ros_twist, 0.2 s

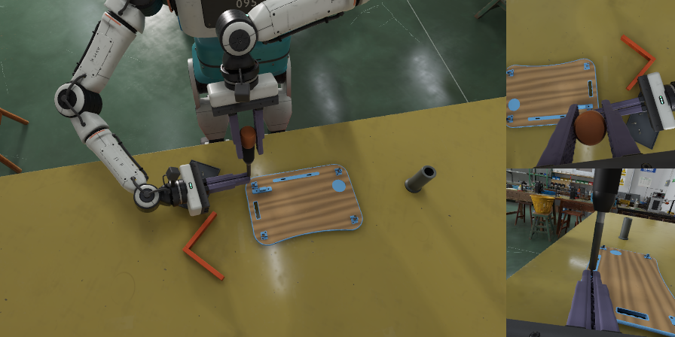R 449 -56 71, -16 96 -23, 99 17 0, 1. L 459 -43 246, 35 3 -94, 8 -100 0, 35. Base. Camera 806 -93 871, -43 7 -90, 16 99 0

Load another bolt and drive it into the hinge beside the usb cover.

right_twist: {linear: {x: 0.000, y: 0.000, z: 0.000}, angular: {x: 0.00, y: 0.00, z: 0.00}}
right_gripper: {position: 0.000}
left_twist: {linear: {x: 0.004, y: -0.007, z: 0.002}, angular: {x: 0.00, y: 0.01, z: -0.55}}
left_gripper: {position: 0.025}
cmd_vel: {linear: {x: 0.000, y: 0.000}, angular: {z: 0.00}}
